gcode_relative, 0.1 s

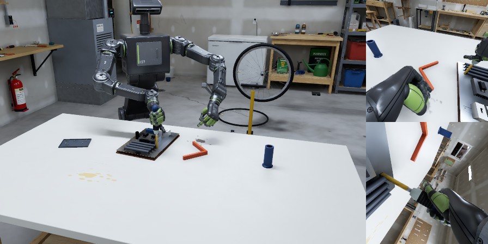R 692 -190 916, 61 -74 -28, 76 65 -6, 0, tips 64 97 78, 21 30 73, 5 29 62, -11 28 58, -27 38 70. L 638 96 858, -17 -62 -77, -98 15 10, 0, tips 21 -44 80, 17 -47 124, 6 -44 74, -10 -40 66, -22 -38 60. Base. Camera 2039 -590 1476, -86 36 -36, 39 92 0

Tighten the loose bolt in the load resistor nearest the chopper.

T1 G91 G1 X-0.5 Y0.8 Z3.7 A0.0 B0.0 C0.0 S0.5
